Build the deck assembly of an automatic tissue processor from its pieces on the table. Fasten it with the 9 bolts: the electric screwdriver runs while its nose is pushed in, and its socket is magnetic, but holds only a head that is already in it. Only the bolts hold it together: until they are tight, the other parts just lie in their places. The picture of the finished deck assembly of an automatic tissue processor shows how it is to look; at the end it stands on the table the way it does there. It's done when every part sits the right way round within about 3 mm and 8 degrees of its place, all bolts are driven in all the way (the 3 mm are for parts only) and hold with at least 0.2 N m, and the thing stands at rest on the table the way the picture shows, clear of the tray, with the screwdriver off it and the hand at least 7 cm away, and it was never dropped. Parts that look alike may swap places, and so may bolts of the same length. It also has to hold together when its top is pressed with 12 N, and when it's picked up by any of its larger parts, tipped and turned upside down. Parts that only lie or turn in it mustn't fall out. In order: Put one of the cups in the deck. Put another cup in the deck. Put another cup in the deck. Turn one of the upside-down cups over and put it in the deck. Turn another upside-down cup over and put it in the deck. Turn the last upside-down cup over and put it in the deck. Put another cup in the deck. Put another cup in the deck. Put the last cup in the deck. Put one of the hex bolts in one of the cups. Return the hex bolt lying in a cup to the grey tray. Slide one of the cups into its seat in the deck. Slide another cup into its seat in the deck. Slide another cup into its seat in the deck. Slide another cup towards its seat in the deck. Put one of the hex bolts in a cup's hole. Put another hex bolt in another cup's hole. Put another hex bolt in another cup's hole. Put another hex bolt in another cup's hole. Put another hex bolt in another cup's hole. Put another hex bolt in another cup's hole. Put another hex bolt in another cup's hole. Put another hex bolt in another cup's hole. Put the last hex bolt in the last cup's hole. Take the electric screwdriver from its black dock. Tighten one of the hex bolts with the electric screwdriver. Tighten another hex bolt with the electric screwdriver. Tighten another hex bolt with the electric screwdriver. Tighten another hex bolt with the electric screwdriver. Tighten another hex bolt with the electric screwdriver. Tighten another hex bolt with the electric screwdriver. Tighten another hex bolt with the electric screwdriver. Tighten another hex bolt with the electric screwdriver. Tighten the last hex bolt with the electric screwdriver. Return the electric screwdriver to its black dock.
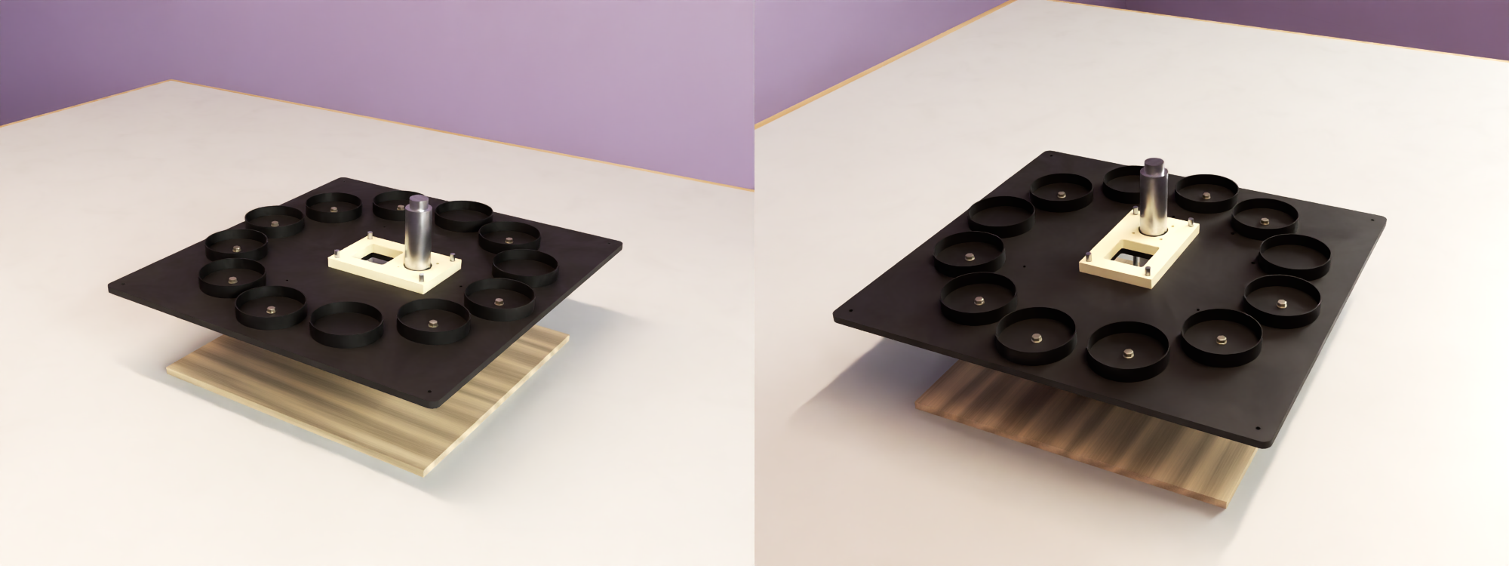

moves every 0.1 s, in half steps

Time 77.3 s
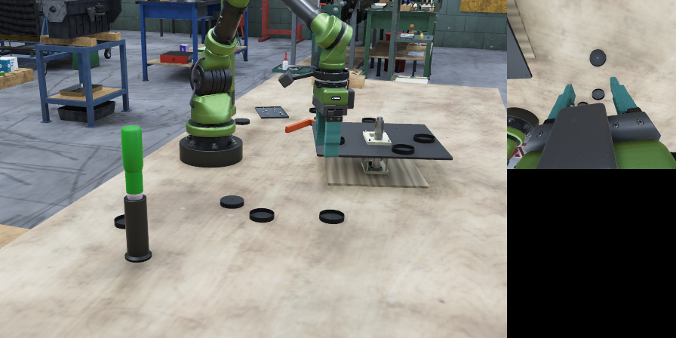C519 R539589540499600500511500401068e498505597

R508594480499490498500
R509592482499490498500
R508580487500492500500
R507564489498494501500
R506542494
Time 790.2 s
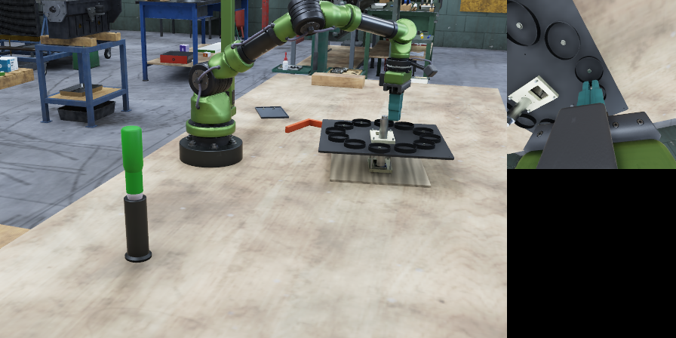C519 R597598641500600500547500588005e531527602

R494468487500504500500
R488454477500510500500
R478442461500516500500
R467438448500520500500e451466474
R460444438500526500500
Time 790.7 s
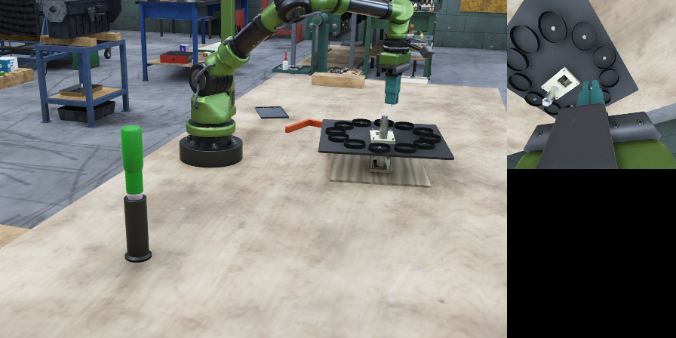C519 R592585633501600500557500582005e522520598

R453456430501530502500
R447472425501532502500
R444488422499532503500
R441504421499532503500e431482471
R442520423500532500500
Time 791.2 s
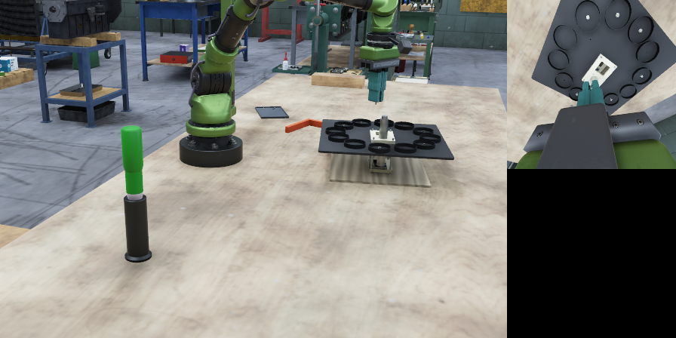C519 R576580610500600500581500559004e503511591

R446538430500532500500
R450552441501528502500
R457560449499522503500
R467558460498518501500e480496496
R478548474500512500500e491490510
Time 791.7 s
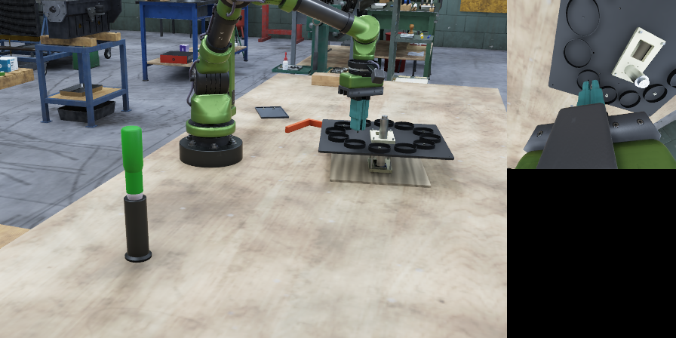C519 R565593596499600500591501540004e492511585

R488534483500506500500e500490513
R496520493
R499510498e503494509
R502506499
R502504499e503494509
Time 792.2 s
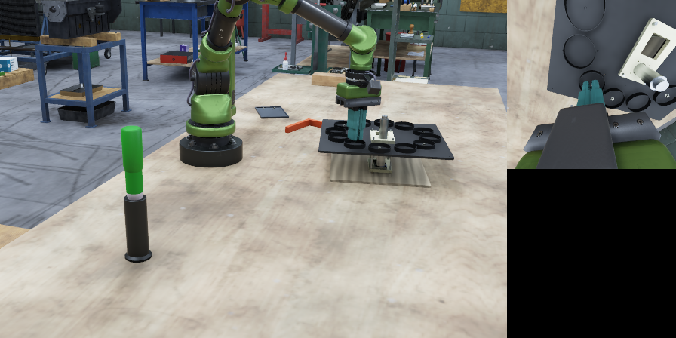C519 R563598594499600500593501538005e493509588

R500502500
hold
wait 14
R500502500
R500504500
R500506500e503494509
